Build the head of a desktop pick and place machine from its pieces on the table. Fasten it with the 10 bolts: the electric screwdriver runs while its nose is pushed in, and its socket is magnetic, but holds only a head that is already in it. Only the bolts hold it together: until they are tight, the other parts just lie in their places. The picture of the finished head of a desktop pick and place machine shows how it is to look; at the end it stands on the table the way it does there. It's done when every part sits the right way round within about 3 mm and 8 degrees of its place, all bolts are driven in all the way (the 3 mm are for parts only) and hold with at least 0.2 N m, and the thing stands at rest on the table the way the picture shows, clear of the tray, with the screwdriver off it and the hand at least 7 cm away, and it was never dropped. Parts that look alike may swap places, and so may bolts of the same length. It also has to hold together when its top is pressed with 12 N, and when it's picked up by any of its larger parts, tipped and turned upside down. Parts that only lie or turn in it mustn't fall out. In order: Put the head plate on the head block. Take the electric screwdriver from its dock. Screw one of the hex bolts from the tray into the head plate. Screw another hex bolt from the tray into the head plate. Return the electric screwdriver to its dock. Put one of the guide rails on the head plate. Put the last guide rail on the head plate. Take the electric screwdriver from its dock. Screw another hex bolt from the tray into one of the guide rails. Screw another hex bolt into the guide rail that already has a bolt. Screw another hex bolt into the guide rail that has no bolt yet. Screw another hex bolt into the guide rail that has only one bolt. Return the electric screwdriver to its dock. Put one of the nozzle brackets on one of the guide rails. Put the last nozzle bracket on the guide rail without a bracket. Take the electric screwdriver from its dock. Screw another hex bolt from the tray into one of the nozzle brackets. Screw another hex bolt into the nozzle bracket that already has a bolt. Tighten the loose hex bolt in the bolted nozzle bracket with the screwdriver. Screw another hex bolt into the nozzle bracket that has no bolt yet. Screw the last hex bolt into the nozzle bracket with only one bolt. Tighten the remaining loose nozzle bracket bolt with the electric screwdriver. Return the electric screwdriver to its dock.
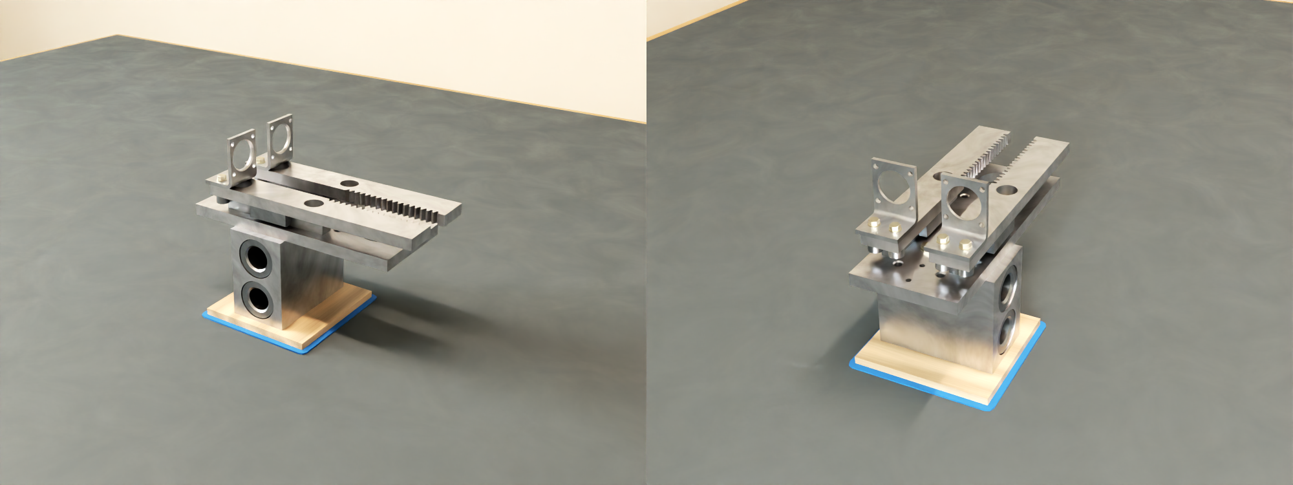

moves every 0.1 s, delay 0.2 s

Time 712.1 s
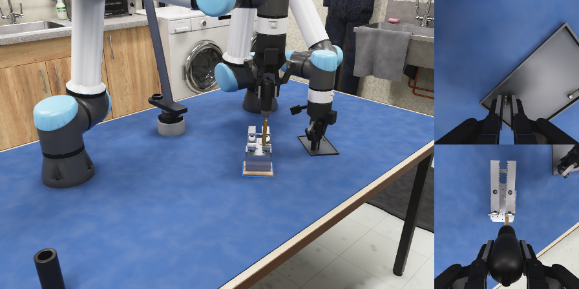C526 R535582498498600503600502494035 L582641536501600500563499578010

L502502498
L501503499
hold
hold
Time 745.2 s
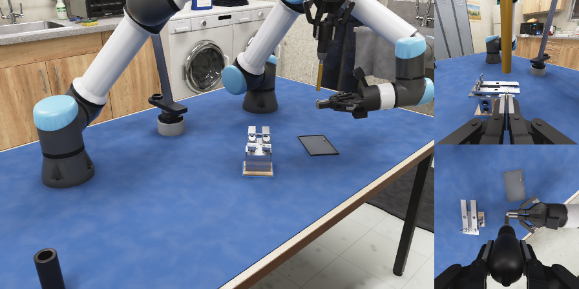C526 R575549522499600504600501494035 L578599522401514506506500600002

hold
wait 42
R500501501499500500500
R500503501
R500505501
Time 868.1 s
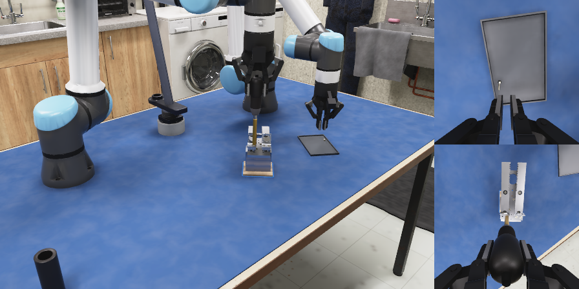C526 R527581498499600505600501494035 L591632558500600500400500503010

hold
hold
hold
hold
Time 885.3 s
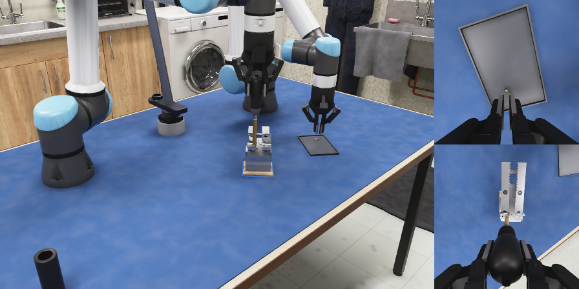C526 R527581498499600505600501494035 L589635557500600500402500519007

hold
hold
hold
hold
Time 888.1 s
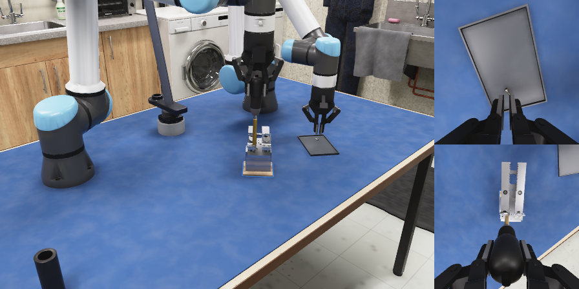C526 R527581498499600505600501494035 L589635557500600500402500519007

hold
hold
hold
hold
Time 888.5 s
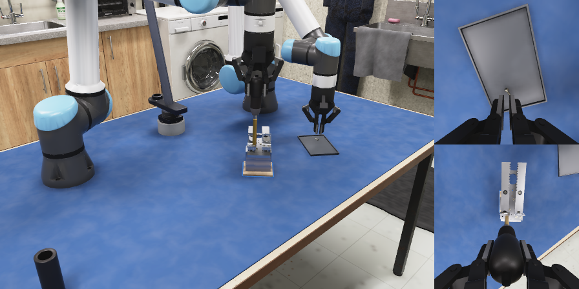C526 R527581498499600505600501494035 L589635557500600500402500519007

hold
hold
hold
L500499500500499500500
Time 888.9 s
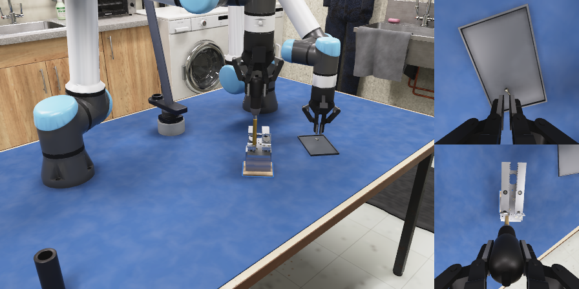C526 R527581498499600505600501494035 L589635557500600500402500519007

L500499500500497500500
L500498501500494500500
L499496502500490500500
L498494502500486500500
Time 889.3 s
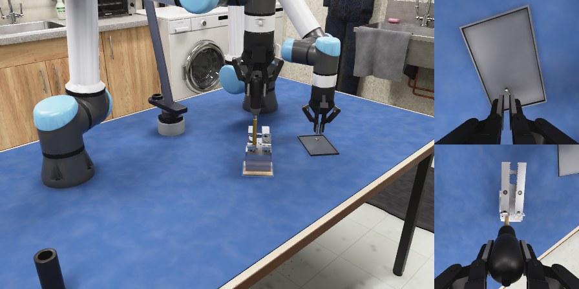C526 R527581498499600505600501494035 L589635557500600500401500516007

L498493502500484500500
L499493502500483500500
L499493502500483500500
L499495502500484500500
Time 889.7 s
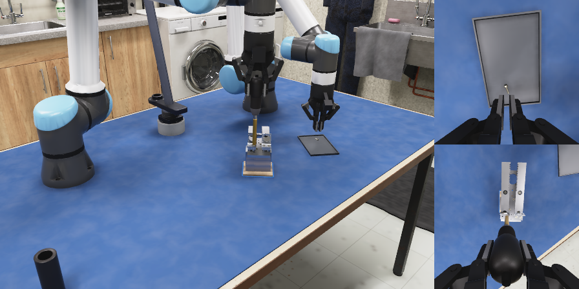C526 R527581498499600505600501494035 L588632558500600500400500494007

L499500502500488501500
L499505502500492501500
L500510501500496500500
L500511500
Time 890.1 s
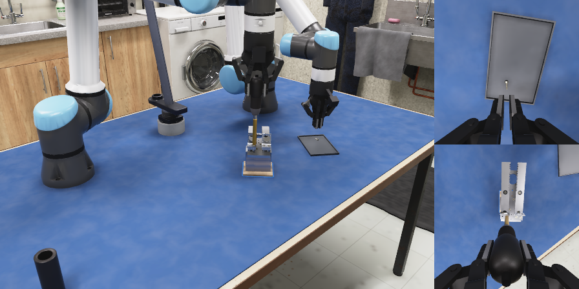C526 R527581498499600505600501494035 L588631559499600500404499473007

L500509500500499500500
L500505500
L500503500
hold
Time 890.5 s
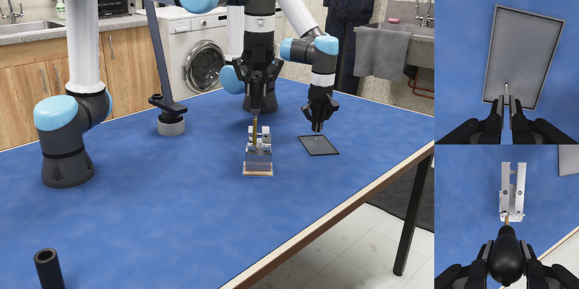C526 R527581498499600505600501494035 L588635559499600500405499470007

hold
hold
hold
hold
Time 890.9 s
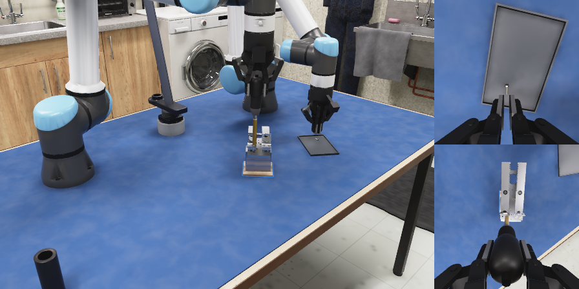C526 R527581498499600505600501494035 L588636559499600500404499470007

hold
hold
hold
hold
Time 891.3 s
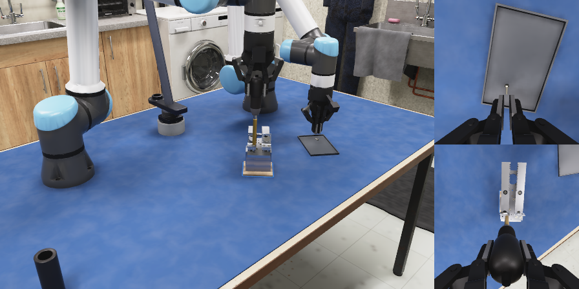C526 R527581498499600505600501494035 L588636559499600500404499470007

hold
hold
hold
hold
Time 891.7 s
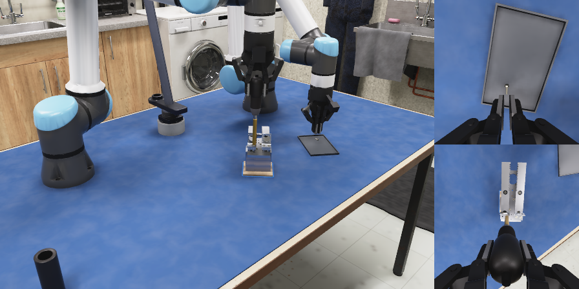C526 R527581498499600505600501494035 L588636559499600500404499470007

hold
hold
hold
hold
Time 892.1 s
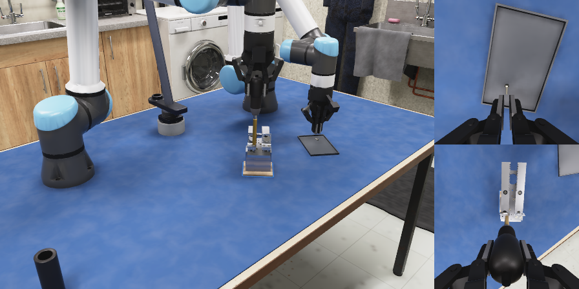C526 R527581498499600505600501494035 L588636559499600500404499470007

hold
hold
hold
hold
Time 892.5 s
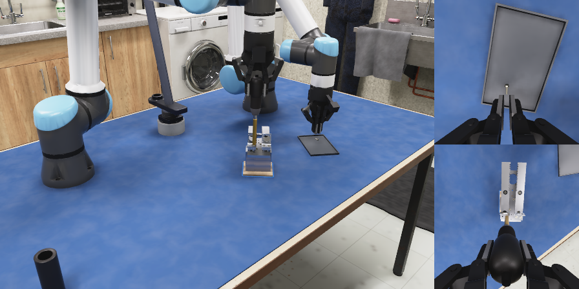C526 R527581498499600505600501494035 L588636559499600500404499470007

hold
hold
hold
hold
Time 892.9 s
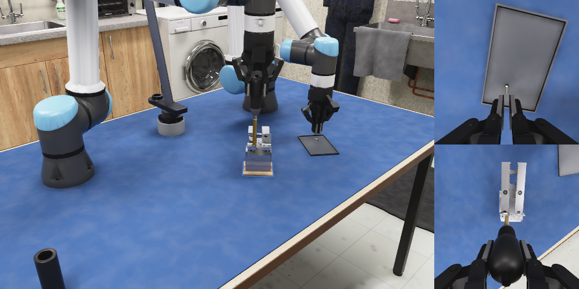C526 R527581498499600505600501494035 L588636559499600500404499470007

hold
hold
hold
hold
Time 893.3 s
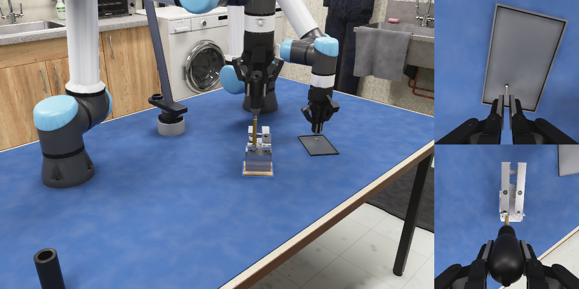C526 R527581498499600505600501494035 L588636559499600500404499470007

hold
hold
hold
hold
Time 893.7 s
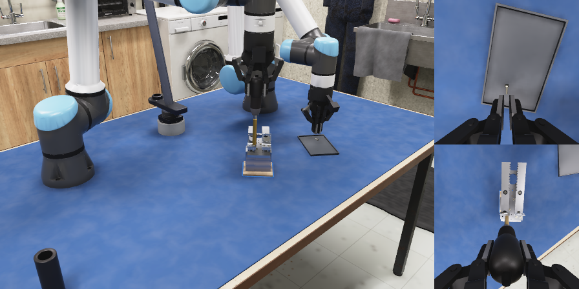C526 R527581498499600505600501494035 L588636559499600500404499470007

hold
hold
hold
hold
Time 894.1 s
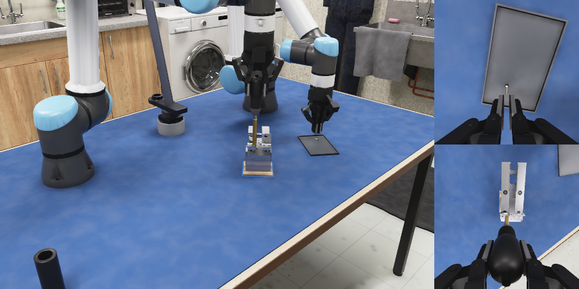C526 R527581498499600505600501494035 L588636559499600500404499470007

hold
hold
hold
hold
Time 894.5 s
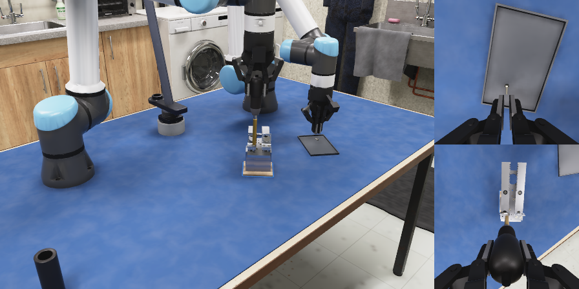C526 R527581498499600505600501494035 L588636559499600500404499470007

hold
L500501500
L500504500
L500507500500501500500
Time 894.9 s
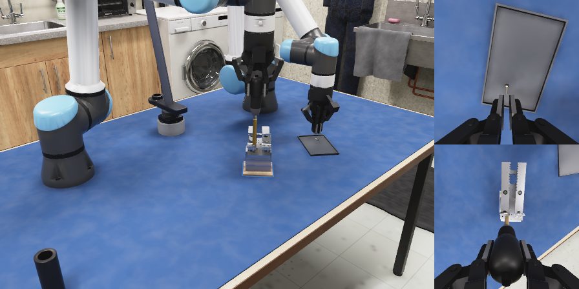C526 R527581498499600505600501494035 L588636559499600500404499470007

L500510500
L500510500
L500508500
L500506500
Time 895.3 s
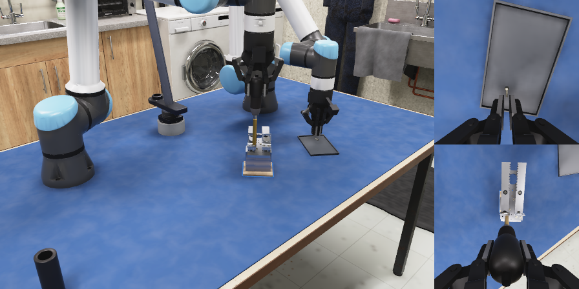C526 R527581498499600505600501494035 L588639559499600500404499471007

L499505500
hold
hold
hold
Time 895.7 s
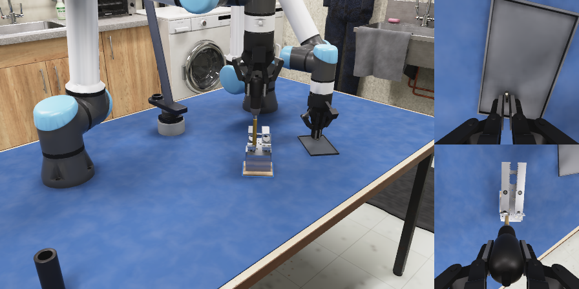C526 R527581498499600505600501494035 L587642559499600500404499471007

hold
hold
hold
hold
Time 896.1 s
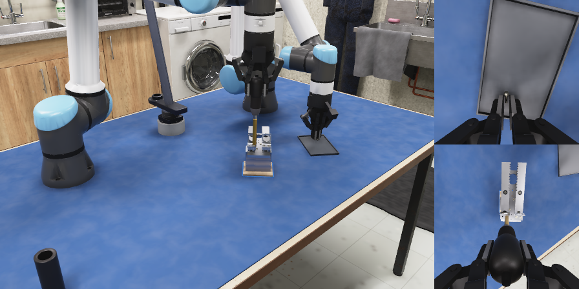C526 R527581498499600505600501494035 L587642559499600500404499471007

hold
L500501500500500500493
hold
hold
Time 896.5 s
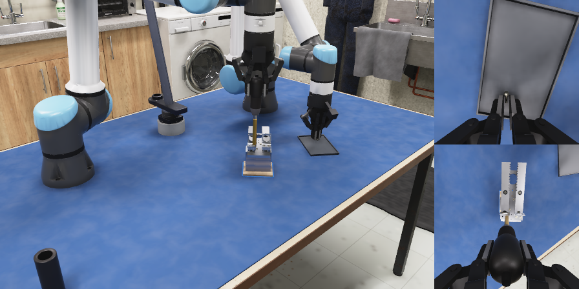C526 R527581498499600505600501494035 L587642559499600500404499471007

hold
hold
hold
hold
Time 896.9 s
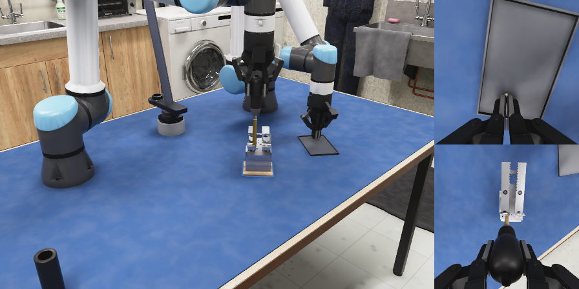C526 R527581498499600505600501494035 L587642559499600500404499471002

hold
hold
hold
hold
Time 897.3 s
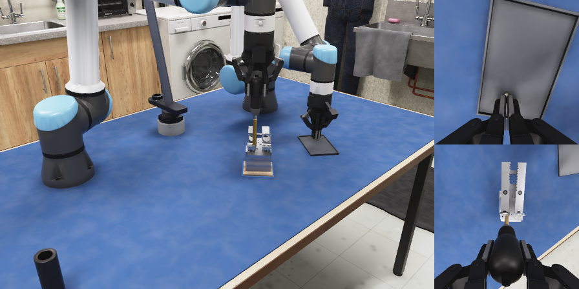C526 R527581498499600505600501494035 L587642559499600499404499471002

hold
hold
hold
hold
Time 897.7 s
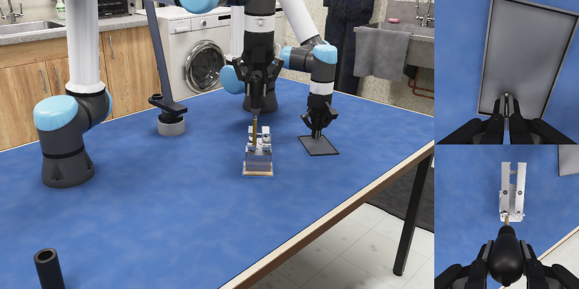C526 R527581498499600505600501494035 L587642559499600499404499471002

hold
L500499501
R500497500 L500497500
R500493500 L500493500
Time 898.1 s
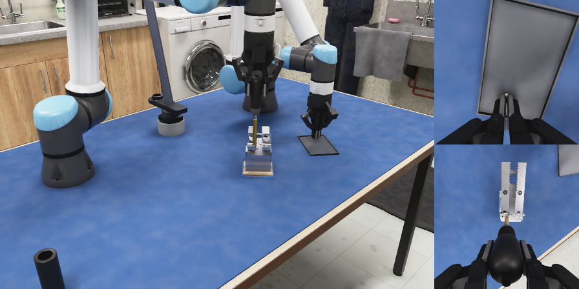C526 R527581498499600505600501494035 L587642559499600500404499471002

R500486500 L500487500
R500481500 L500483498499502501500
R500478500 L500483496496505503500
R501476501 L500486494494507505500
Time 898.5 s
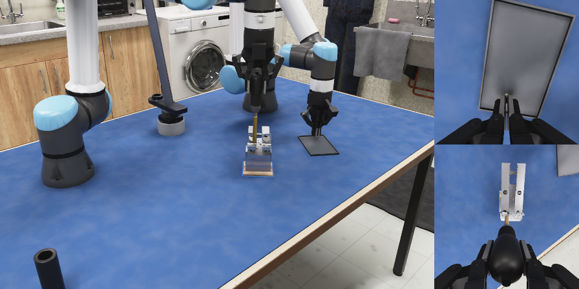C526 R527577498500600505600501494035 L587638559499600499404499472002

R504476502 L499488491492509507500
R509478504 L499490489491511508500
R516482508 L499491489491512508500
R524484513 L499491489490512508500
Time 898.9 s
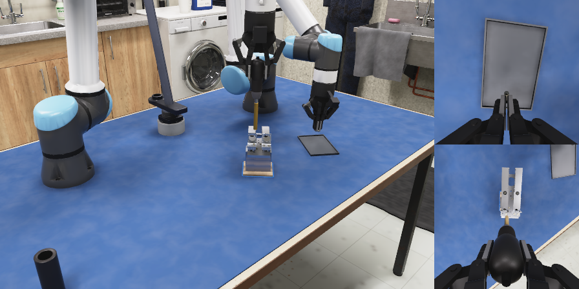C526 R528566499500600504600501494035 L587632556491599490402489484002

R530486516 L498491490490511508500
R534486517 L498491490490511508500
R535487516 L499490490490512508500
R536487517 L499491489490512509500
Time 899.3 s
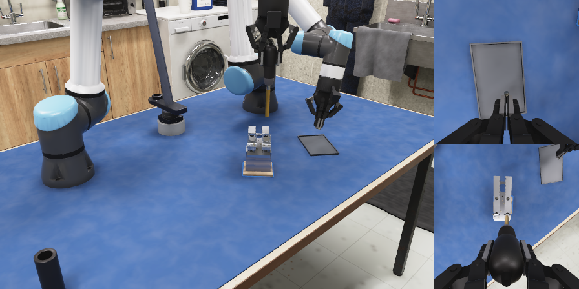C526 R540560505499600504600501494035 L586628551477595479403477504002

R535487517 L499492489490511509500
R534486517 L499491490490512508500
R534486517 L499490490490512508500
R534487517 L499491490490512509500
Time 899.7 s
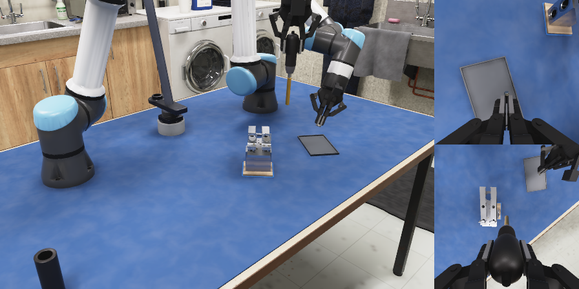C526 R555554512499600504600501494035 L586624546461587471409468525002

R533489516500500500500 L499491490490512509500
R530491514 L499491490490512508500
R522495510 L499491490490512508500
R514500507 L498491491490512509500
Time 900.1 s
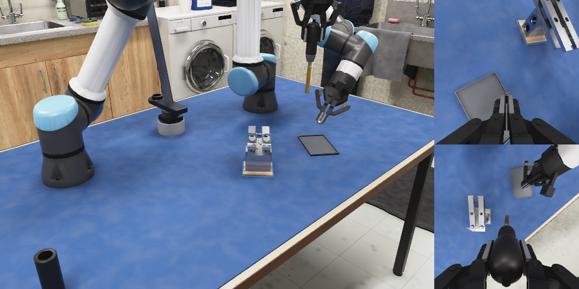C526 R570548519499600504600501494035 L585619542446577467419463546002

R507504503 L498491491490512509500
R503505500 L499491490491512509500
R501504500 L499491490491512508500
R500502500 L499491490490512508500
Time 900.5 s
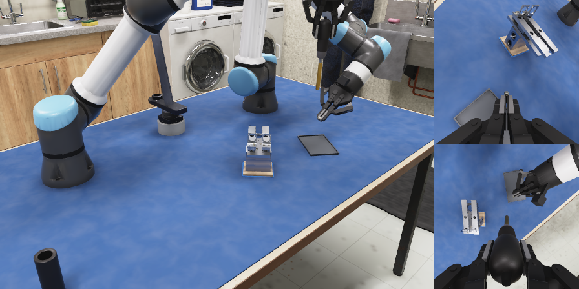C526 R575549522499600504600501494035 L585615538431565467434463565002

L499490490490512509500
L499490491490512509500
L499491491490513509500
L498491491490513509500
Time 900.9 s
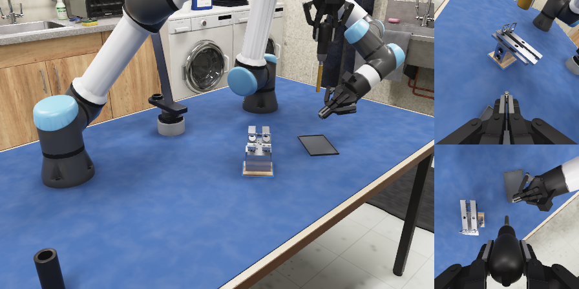C526 R575550522499600504600501494035 L584611533419552472451467581002

L498491491491512509500
L499491490491512509500
L499491491490512509500
L499490491490512509500
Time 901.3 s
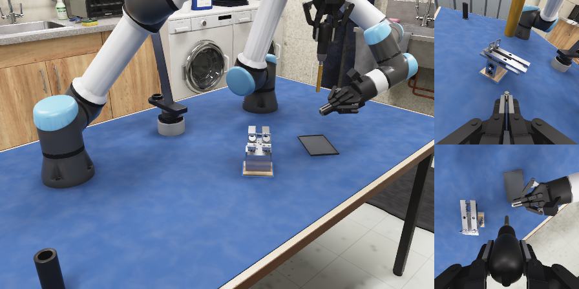C526 R575550522499600504600501494035 L584606529409538481471475592002

L499490491490512508500
L499491491491513508500
L498492492491512508500
L497493493492511508500
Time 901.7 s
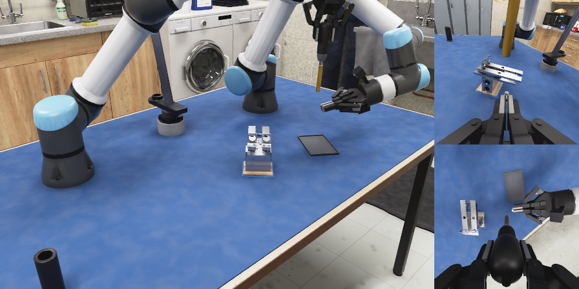C526 R575550522499600504600501494035 L583602525403525493490488599002

L495495494494508507500
L493498496496506505500
L491500499498503502500
L490501500
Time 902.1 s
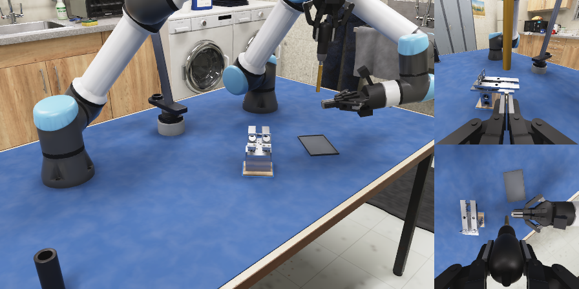C526 R575550522499600504600501494035 L582599522401515505505499600002

L493501501
L497501501
L499500500
hold
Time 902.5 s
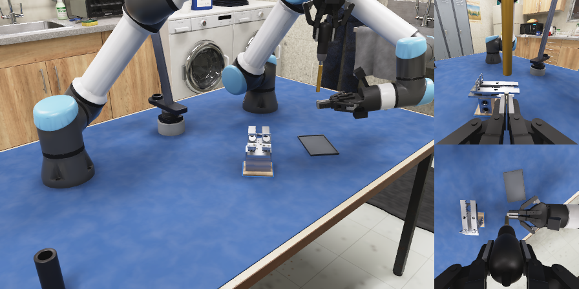C526 R575550522499600504600501494035 L578599522401514507507500600002

hold
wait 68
R499499499500500499500
R499501499
R500504500
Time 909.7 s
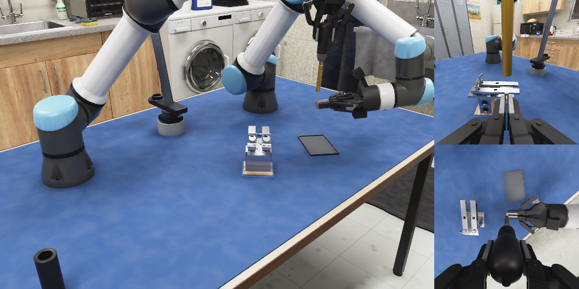C526 R575550522500600504600500494035 L578599522401514506507500600002

R500507500
R500508500
R500508500
R500508500
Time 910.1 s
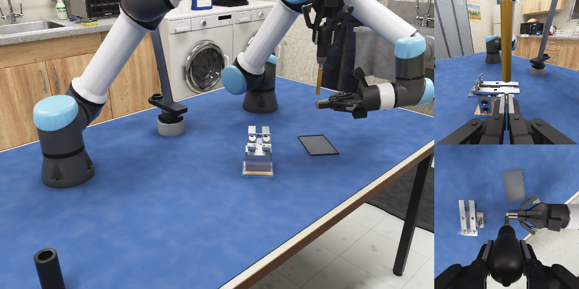C526 R575553522500600504600500494035 L578599522401514506506500600002

R500507500
R500505500
R500504500
R500503500
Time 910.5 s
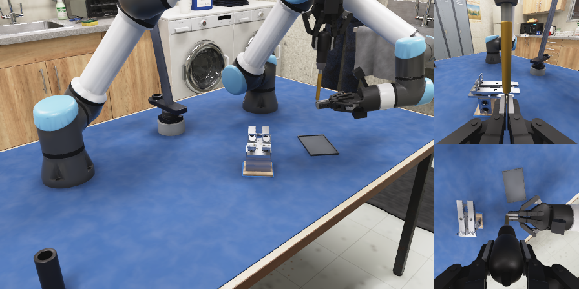C526 R575556522500600504600500494035 L578599522401514506506500600002

R500505500
R500506500
R500505500
hold
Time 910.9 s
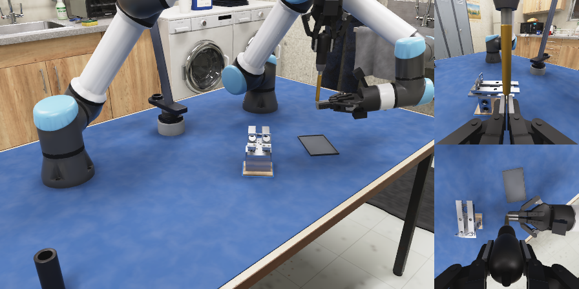C526 R575557522500600504600500494035 L578600522401515506507500600002

R500503500
R500502500
R500501500
L500498500
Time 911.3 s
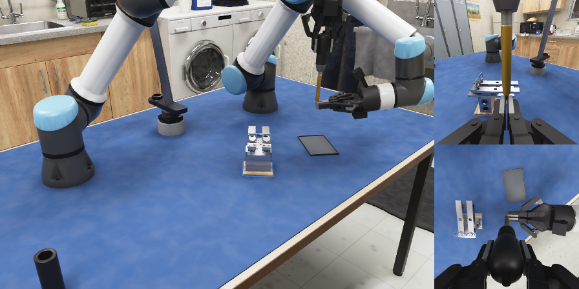C526 R575557522500600504600500494035 L578600522401515507507500600002

hold
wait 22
R500505500
R500506500
R500506500
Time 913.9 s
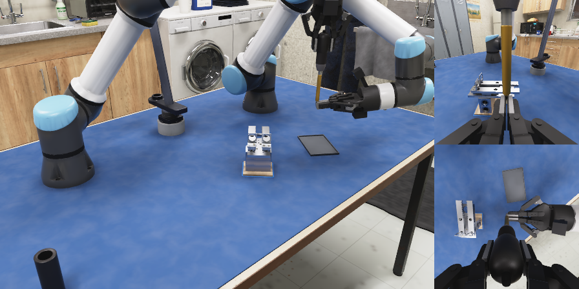C526 R575557522500600504600500494035 L578600522401515506507500600002

hold
R500502499
R500500500
hold
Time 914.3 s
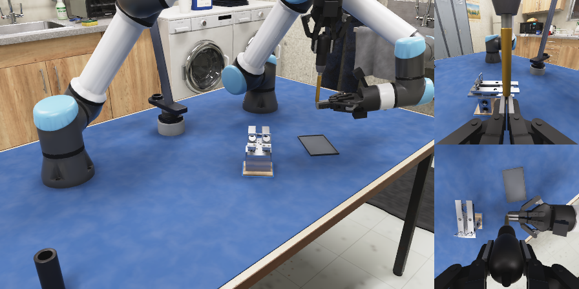C526 R575558522500600504600500494035 L578600522401515507507500600002

hold
hold
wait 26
L500499500500500500514
L500499500500500500506
